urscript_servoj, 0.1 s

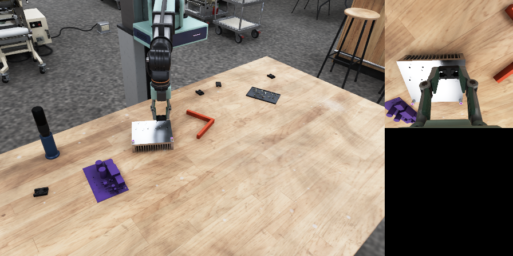R joints 37 87 98 96 0 -87 -7, 569 -397 76, 0 -1 -100, 51 86 -1, 37. Torso joints 605. Base. Camera 1335 -912 723, -59 53 -61, 64 77 4
servoj([0.6524, 1.5217, 0.098, 0.096, -0.0010, -1.5189, -0.1196])
rq_move(155)
set_torso([0.605])
set_base([0.000, 0.000, 0.0000])

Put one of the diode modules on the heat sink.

servoj([0.6630, 1.5050, 0.099, 0.097, 0.0111, -1.5043, -0.1309])
rq_move(186)
